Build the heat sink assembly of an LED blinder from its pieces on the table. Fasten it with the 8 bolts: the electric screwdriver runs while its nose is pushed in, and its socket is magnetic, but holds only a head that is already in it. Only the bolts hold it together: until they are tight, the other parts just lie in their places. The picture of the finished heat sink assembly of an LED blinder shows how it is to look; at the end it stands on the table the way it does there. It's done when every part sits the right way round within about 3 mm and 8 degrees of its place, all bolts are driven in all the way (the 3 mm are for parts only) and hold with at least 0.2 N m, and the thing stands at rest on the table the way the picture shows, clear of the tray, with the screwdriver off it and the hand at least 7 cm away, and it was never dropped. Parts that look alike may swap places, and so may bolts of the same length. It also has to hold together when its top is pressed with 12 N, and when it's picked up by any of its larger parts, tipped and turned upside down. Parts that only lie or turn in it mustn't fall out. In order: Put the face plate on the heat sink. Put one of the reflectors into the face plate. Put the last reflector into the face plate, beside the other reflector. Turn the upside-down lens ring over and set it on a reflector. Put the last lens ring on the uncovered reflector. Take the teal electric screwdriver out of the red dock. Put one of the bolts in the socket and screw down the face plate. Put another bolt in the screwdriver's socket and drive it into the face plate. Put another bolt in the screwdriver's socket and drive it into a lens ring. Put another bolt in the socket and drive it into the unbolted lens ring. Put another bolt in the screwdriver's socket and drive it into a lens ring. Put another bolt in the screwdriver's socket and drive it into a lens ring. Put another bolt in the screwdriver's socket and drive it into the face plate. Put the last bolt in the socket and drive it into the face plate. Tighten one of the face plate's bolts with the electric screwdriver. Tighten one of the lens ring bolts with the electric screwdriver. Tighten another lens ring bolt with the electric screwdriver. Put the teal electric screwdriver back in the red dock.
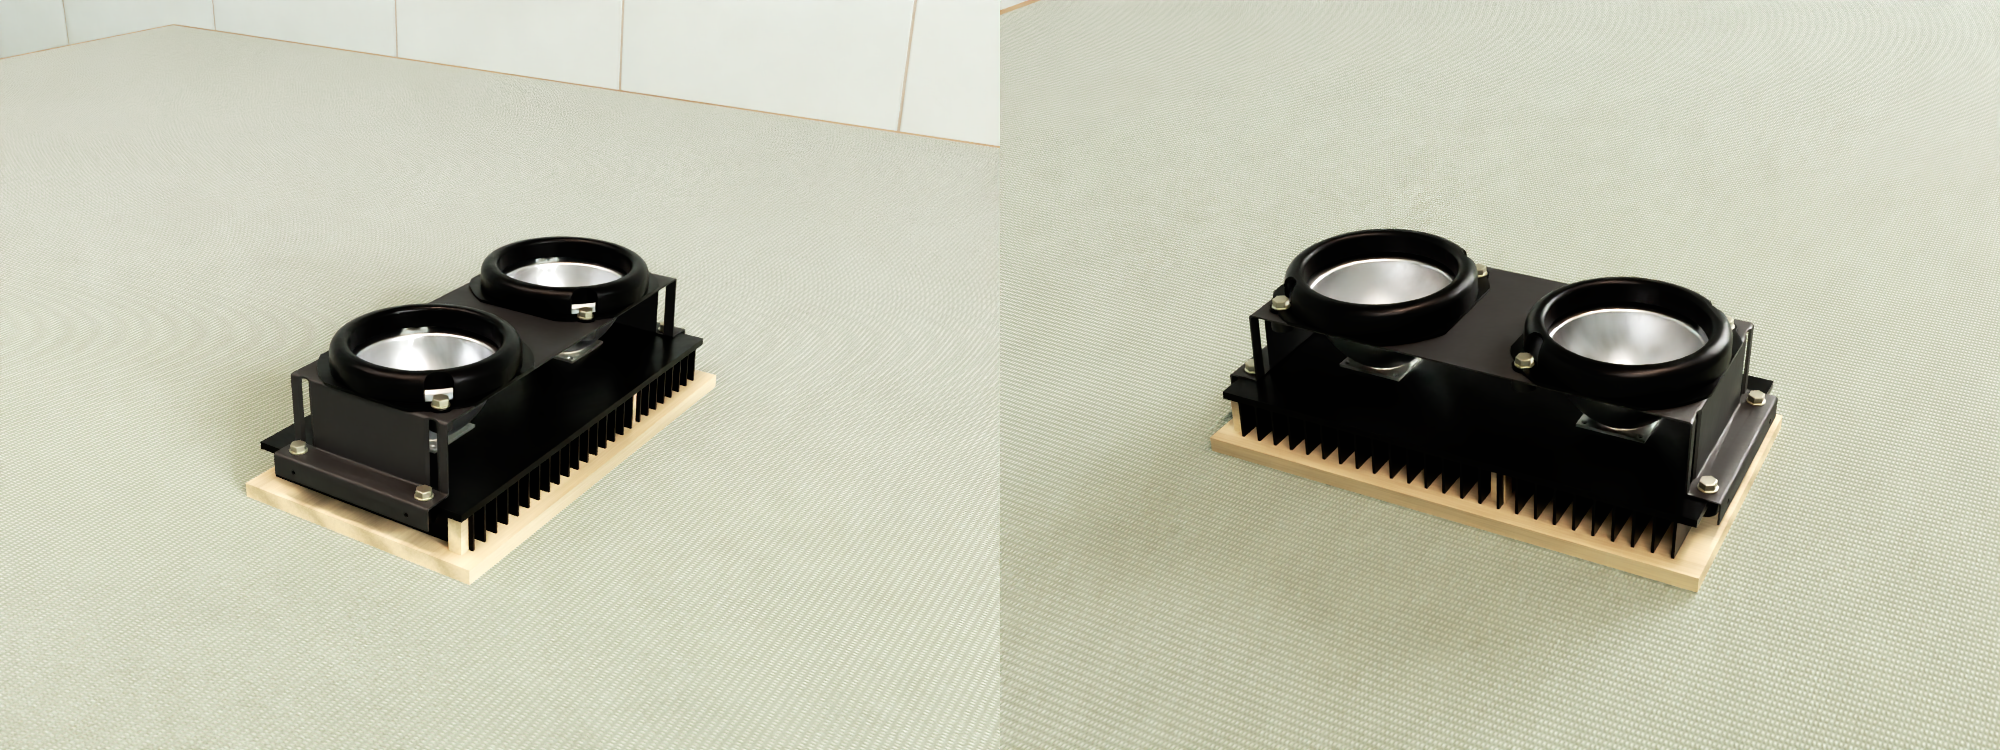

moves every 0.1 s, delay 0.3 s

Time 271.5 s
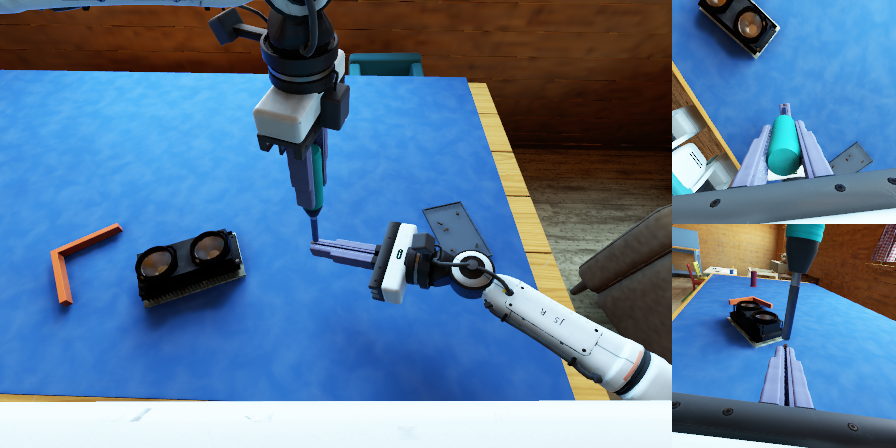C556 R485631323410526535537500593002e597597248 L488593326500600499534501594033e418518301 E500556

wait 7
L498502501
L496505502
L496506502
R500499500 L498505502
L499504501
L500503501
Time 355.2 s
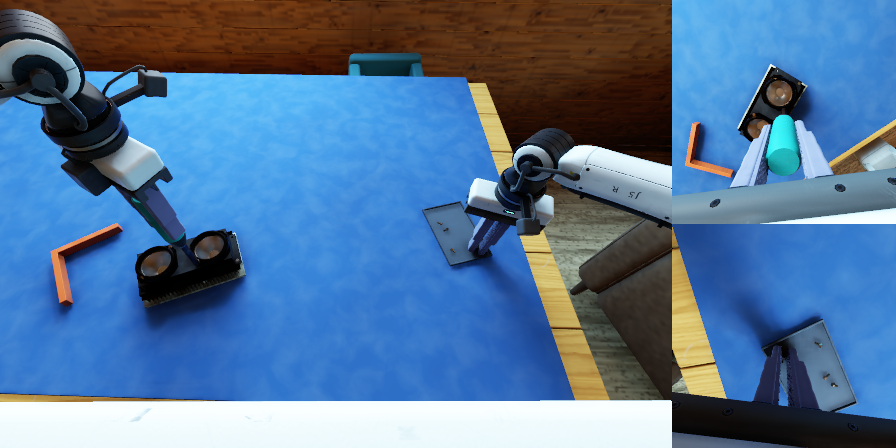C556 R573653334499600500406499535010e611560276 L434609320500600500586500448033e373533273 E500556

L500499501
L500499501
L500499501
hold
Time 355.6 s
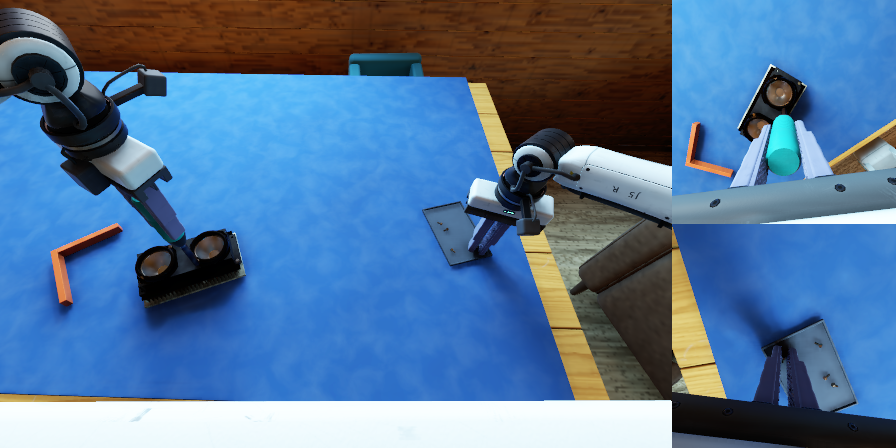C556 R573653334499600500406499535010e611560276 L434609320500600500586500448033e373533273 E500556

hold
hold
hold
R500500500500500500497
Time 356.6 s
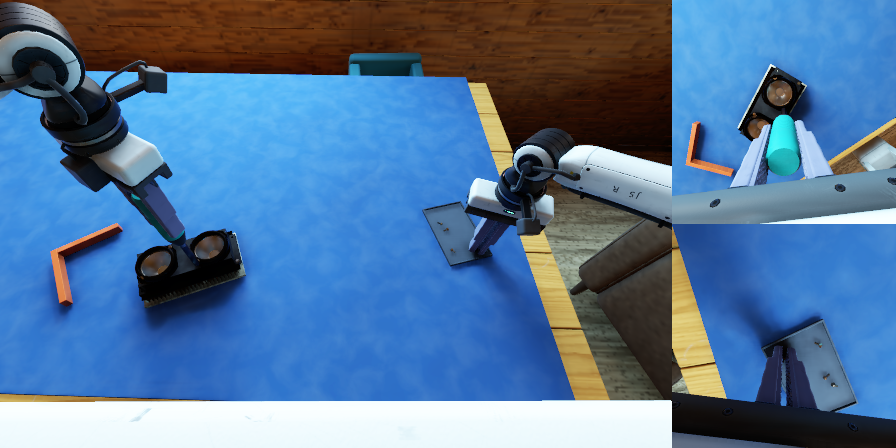C556 R573653334499600500406499535007e611560275 L434608320500600499586499448033e373533274 E500556

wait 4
R497500500
R493499499
R492499498
R493500498
R495501499
R498501500500500501504
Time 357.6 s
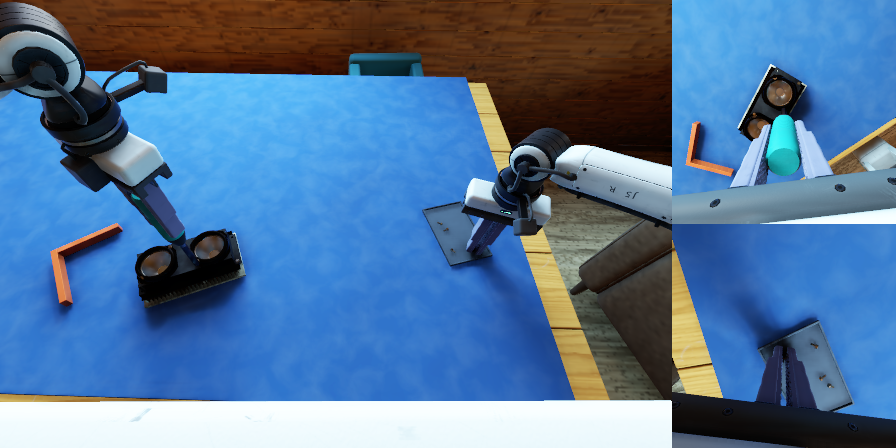C556 R572653333499600500406499535007e610560276 L434608320500600499586499448033e373533274 E500556

hold
hold
R501500503
R503501507
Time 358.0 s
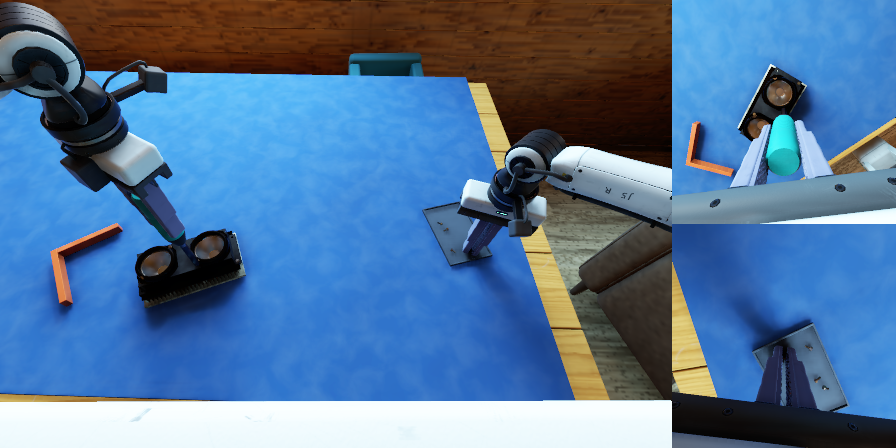C556 R570653333498600500406498535009e610561276 L434608320500600499586499448033e373533274 E500556

R503500510
R504500511
R503500507
hold
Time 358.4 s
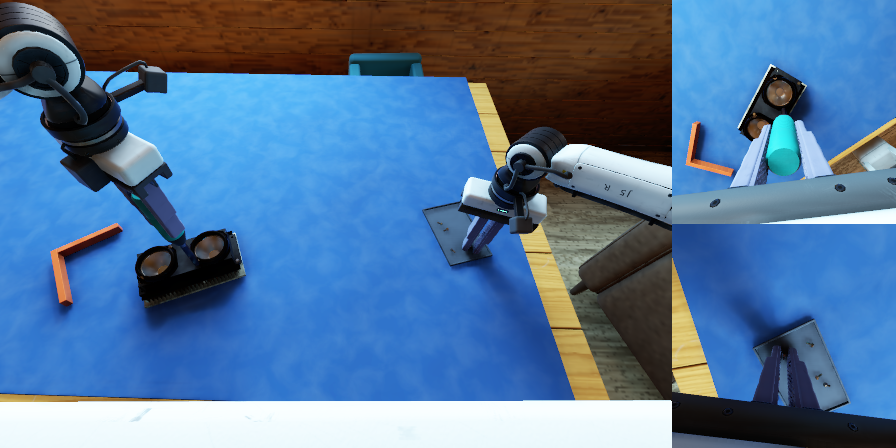C556 R571653335498600500406498535011e609561277 L434608320500600499586499448033e373533274 E500556

hold
hold
hold
hold
hold
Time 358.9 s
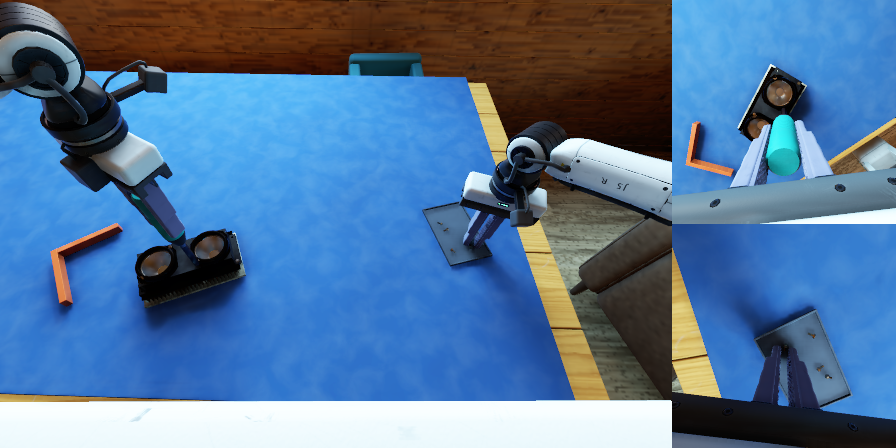C556 R572653337498600500406498535011e608561278 L434608320500600499586499448033e373533274 E500556

hold
hold
R500500500500500500490
hold
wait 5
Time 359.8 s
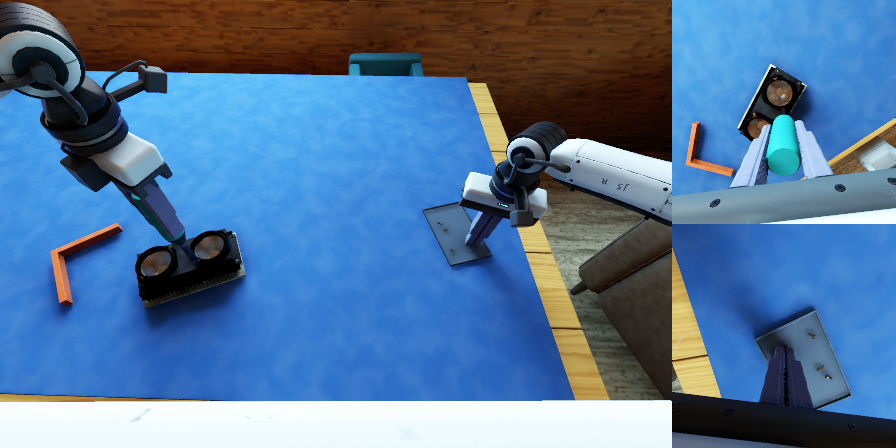C556 R572653337498600500406498535002e608561278 L434608320500600499586499448033e373533274 E500556

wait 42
R500499500
R500493500 L499500501
R499485500 L498501501
R498476500500502501500 L496501500501500498500
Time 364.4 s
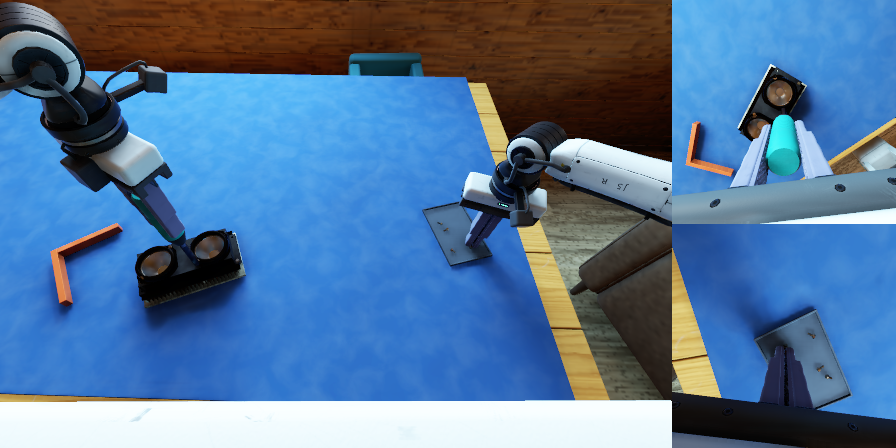C556 R572653337498600500406498535002e608561278 L434608320500600499586499448033e373533274 E500556

R493471499500505503500 L493501498502500496500
R478475496502512509500 L489501497503500492500
R463484493503519516500 L487501497504500489500
R452493491503524521500 L485503496504500488500
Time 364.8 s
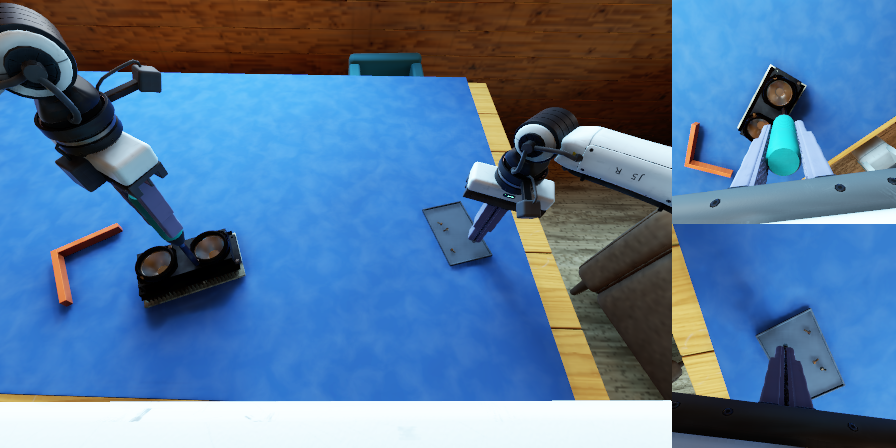C556 R571645337497600501407497537002e610558277 L433608320503600499586497448033e372533272 E500556

R446497491501527525500e510508483 L485504496504500487500
R444498491499528527500 L485505496504500486500
R443497491497527528500 L486506497504500486500
R444496490494526529500 L487506497504500487500
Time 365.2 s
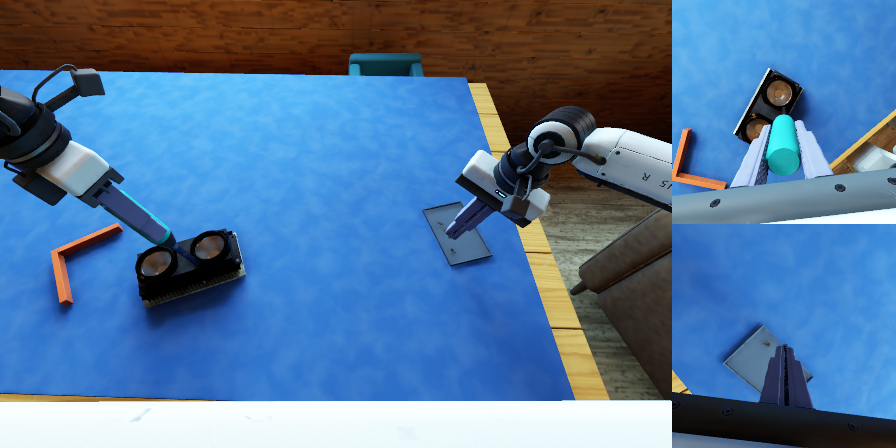C556 R550639333469595511431470566002e615559271 L426609318524597505583482448033e363536255 E500556

R445494491492524529500 L489506497504500489500
R444494491491522530500 L492505498503499492500
R444495490489521531500 L494503500502499495500
R445495489487519531500 L497500501501500498500
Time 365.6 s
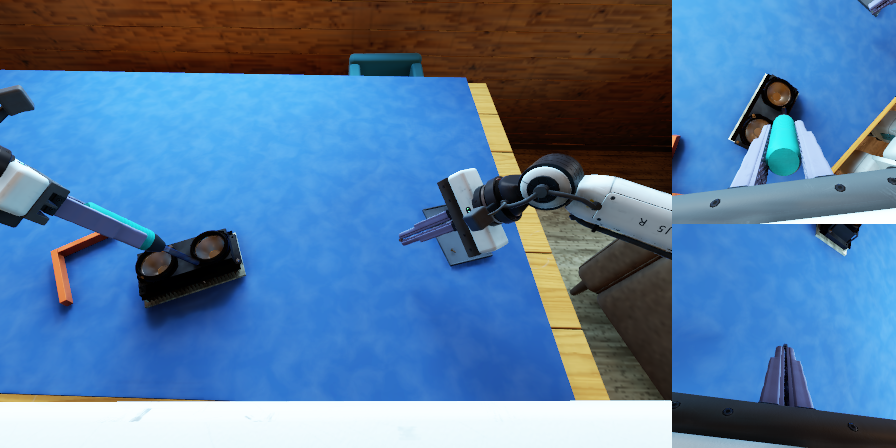C556 R527638330443579521473457586002e616564266 L421610317542590510579469447033e360537244 E500556

R447494489485516531500 L500498501
R453493491486513529500 L500496501
R460494493487510525500 L499493500
R472495495490507518500 L499490498
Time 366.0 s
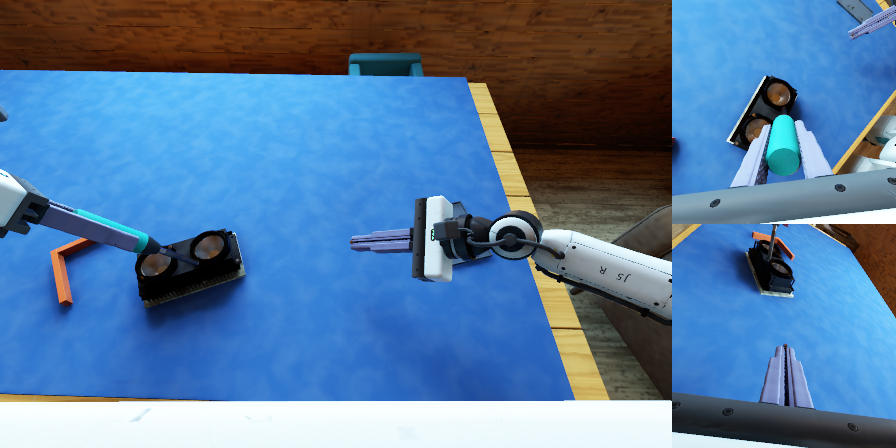C556 R502635325420552530517472594002e613576261 L418611316548587511576465446033e359537239 E500556

R484497496494504512500 L500489497
R493499498 L503489497499500502500
L507487499498500506500
R500500500500500500500 L512481500496500512500
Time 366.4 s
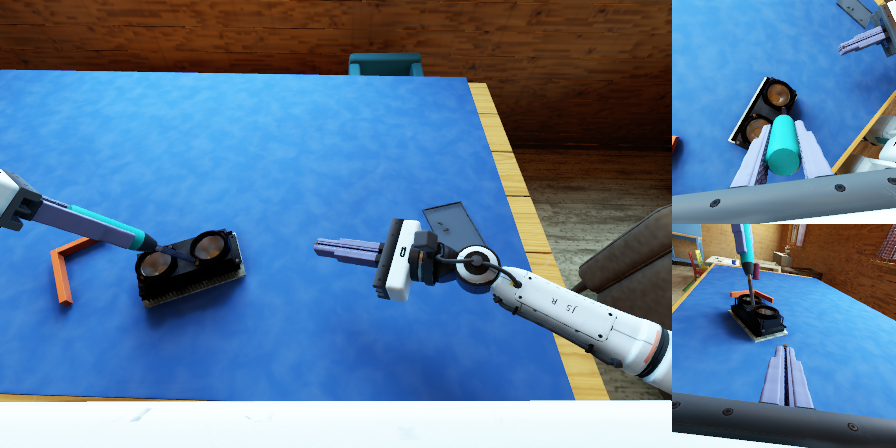C556 R486631323411529535536497593002e602591253 L418608316548587512577466446033e359537238 E500556

L517475500495499516500
L523472501494494516500
L529475502493488514500e515487548
L536483504492479510500
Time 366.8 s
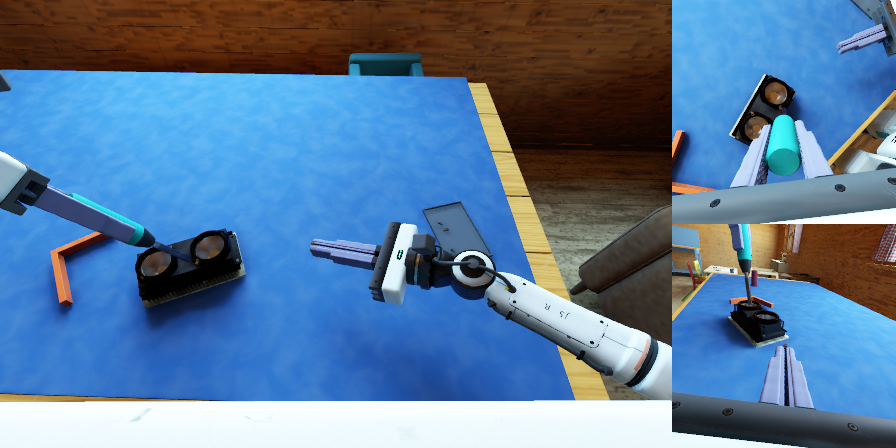C556 R485631323410526535537500593002e600594251 L423600315532594508582476448033e360535245 E500556

L542490505492471506500
L546496506493467503500
L547499507495464502500
L547500506495463502500e533491540
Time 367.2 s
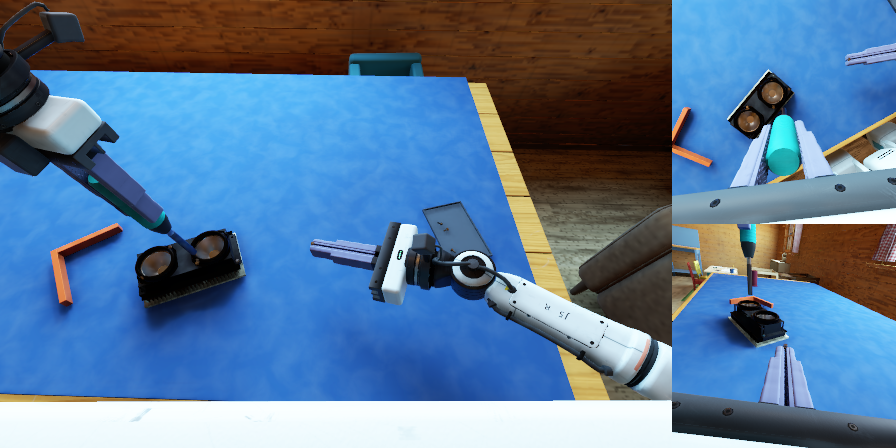C556 R485631322410527535537500593002e600594251 L438593317514599502597487477033e369530267 E500556

L547500506496463502500
L546500507496463502500
L546500508497463502500
L545499508497462502500
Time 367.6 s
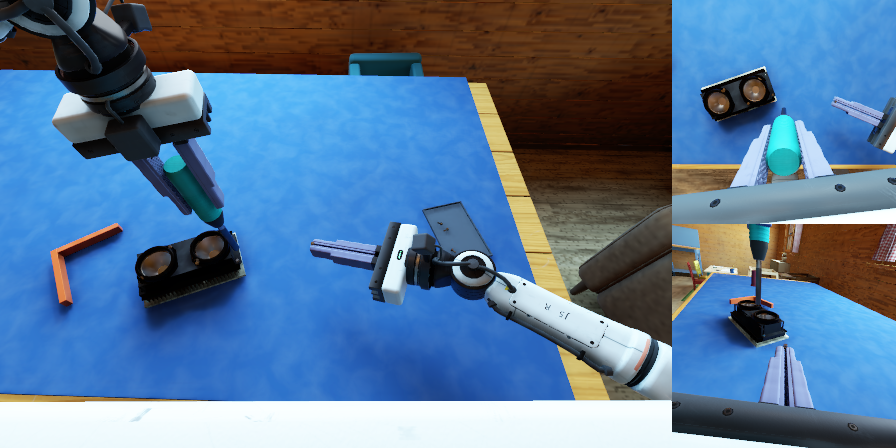C556 R485631322410527535537499593002e600594251 L456593321509600501596491525033e380528281 E500556

L544498507498463502500e546490523
L541498506499467502500
L536498506499472502500
L526498504499480502500
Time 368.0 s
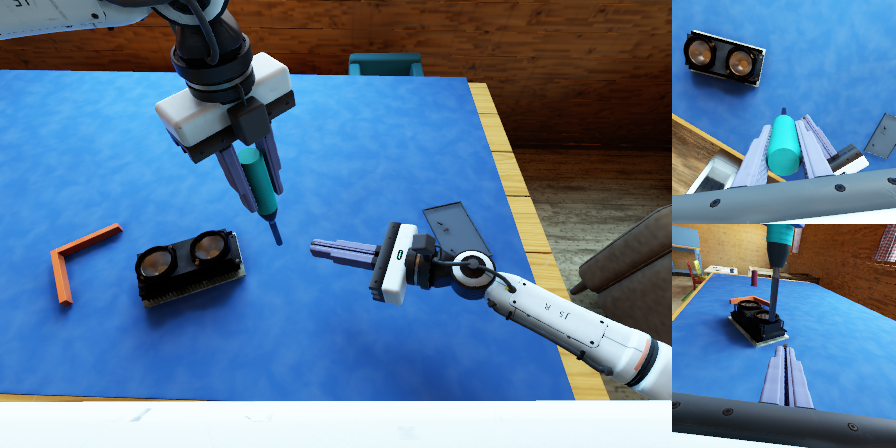C556 R485631322410527535536500593002e600594251 L474593325504600499568498574033e399525295 E500556

L516499502500487501500
L508499500
hold
hold
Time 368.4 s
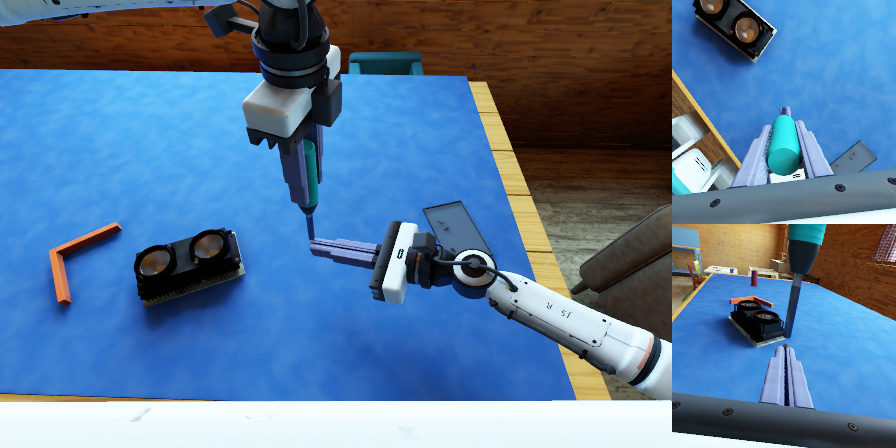C556 R485630322410527535537500593002e600594251 L487592327500600498536501593033e416521301 E500556

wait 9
L499500500
L497503500
L495505499
L495505499
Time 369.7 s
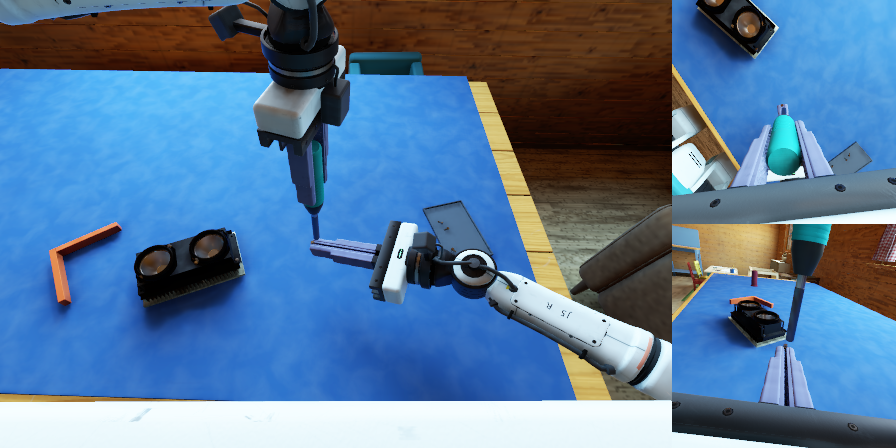C556 R485630322410527535536500593002e601594251 L489592327500600499534501594033e418521302 E500556

L496504500
L498503500
L500502499
L500501499
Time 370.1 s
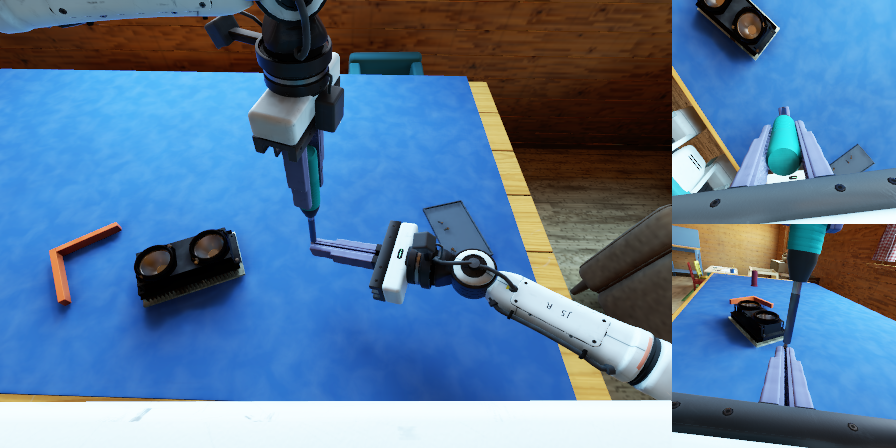C556 R485630322410527535536500593002e601594251 L487594327501600499534501594033e416522301 E500556

R500499500 L500501500500504500500
L500500500499519500500
L500500500500533500500
L500500499500539500500
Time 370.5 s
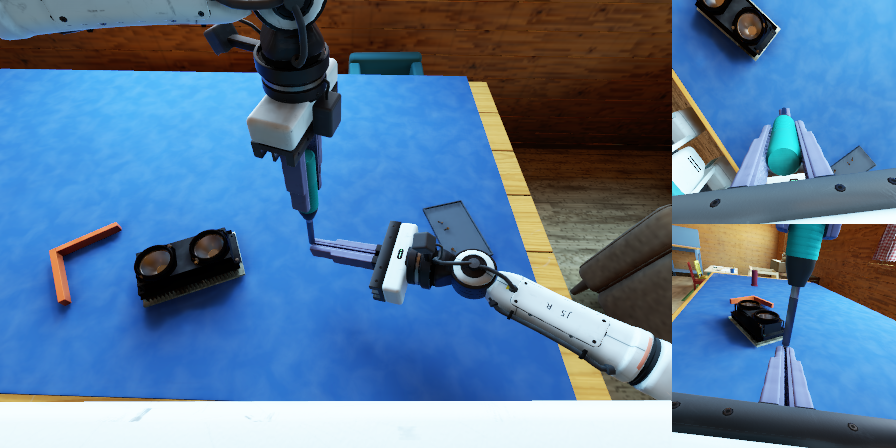C556 R485631322410527535536500593002e601594251 L486596327500600499534501594033e416523301 E500556

L499500500500539501500
L500500500500539501500
L500500500500539500500
L500500500500539500500
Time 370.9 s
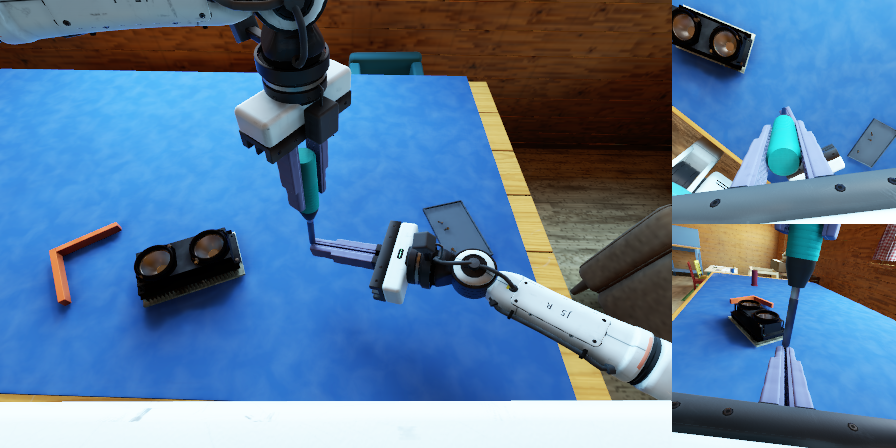C556 R485630322410527535536500593002e601593251 L487596327500600498570501572033e415524302 E500556

L500500500500539500500
L500500499500539500500e500499500
L500500499500539500500
L500500500500539500500
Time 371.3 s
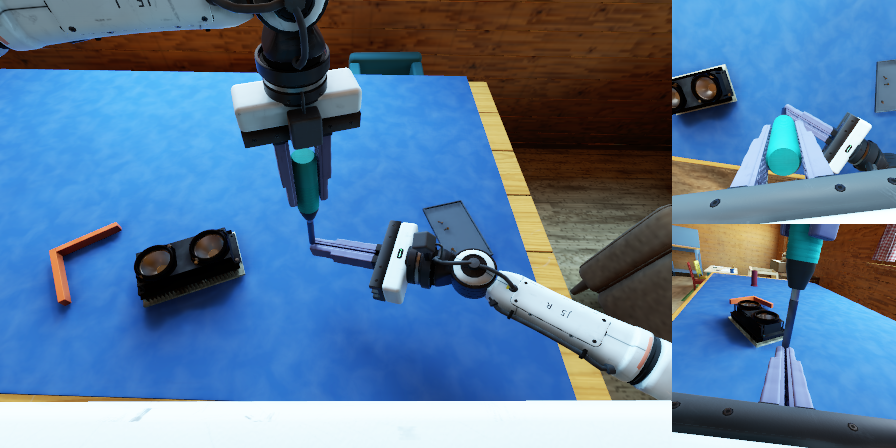C556 R485630323410527535536500593002e601594251 L489596326500600498598501521033e416526302 E500556

L500501500500539500500
L500500500500540500500
L500500499500535500500
L500500499500519500500
